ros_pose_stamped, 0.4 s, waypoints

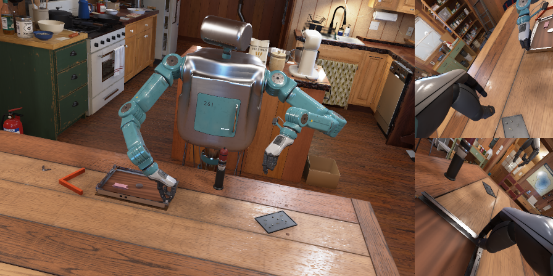R 510 -117 44, 0 8 -100, 4 100 8, 0, tips 15 39 124, 16 57 126, 7 45 65. L 471 256 244, 0 0 -100, -86 51 0, 15, tips 15 -26 125, 15 -68 125, 6 -43 74. Base. Camera 1666 135 911, -89 -10 -44, -16 98 12
right_pose: {position: {x: 0.5100, y: -0.1167, z: 0.0445}, orientation: {x: -0.022, y: -0.999, z: -0.041, w: 0.000}}
right_gripper: {position: 0.0000}
right_thumb: {thumb_x: 0.0146, thumb_y: 0.0390, thumb_z: 0.1240}
right_index: {index_x: 0.0158, index_y: 0.0574, index_z: 0.1256}
right_middle: {middle_x: 0.0067, middle_y: 0.0449, middle_z: 0.0645}
left_pose: {position: {x: 0.4709, y: 0.2559, z: 0.2443}, orientation: {x: -0.497, y: 0.868, z: 0.002, w: 0.000}}
left_gripper: {position: 0.0147}
left_thumb: {thumb_x: 0.0149, thumb_y: -0.0259, thumb_z: 0.1245}
left_index: {index_x: 0.0150, index_y: -0.0677, index_z: 0.1251}
left_middle: {middle_x: 0.0060, middle_y: -0.0434, middle_z: 0.0740}
base: {forward: 0.0000, left: 0.0000, turn_left: 0.000}

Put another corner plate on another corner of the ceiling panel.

right_pose: {position: {x: 0.5079, y: -0.1158, z: 0.0435}, orientation: {x: -0.023, y: -0.999, z: -0.037, w: 0.002}}
right_gripper: {position: 0.0003}
right_thumb: {thumb_x: 0.0156, thumb_y: 0.0449, thumb_z: 0.1223}
right_index: {index_x: 0.0168, index_y: 0.0499, index_z: 0.1233}
right_middle: {middle_x: 0.0067, middle_y: 0.0444, middle_z: 0.0644}
left_pose: {position: {x: 0.4710, y: 0.2558, z: 0.2441}, orientation: {x: -0.497, y: 0.868, z: 0.002, w: 0.000}}
left_thumb: {thumb_x: 0.0148, thumb_y: -0.0267, thumb_z: 0.1245}
left_index: {index_x: 0.0150, index_y: -0.0667, index_z: 0.1251}
